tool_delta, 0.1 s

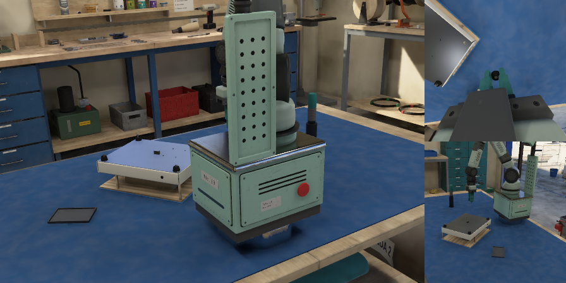R 48 432 1352, 0 100 0, 89 0 46, 19. Camera 608, -2 34 94, 100 5 0

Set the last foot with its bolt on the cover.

R538464507500500502496
